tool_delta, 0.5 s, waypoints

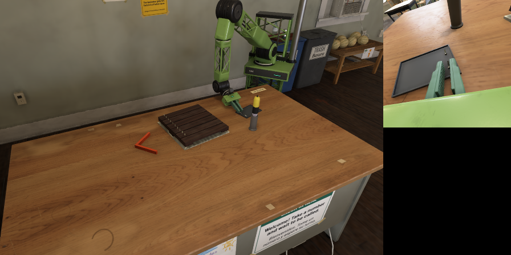R 304 864 1458, 47 39 -79, -86 0 -51, 14. Base. Camera 876, 0 56 83, 100 1 0

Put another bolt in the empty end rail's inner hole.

R500500500499500500486 B500500500
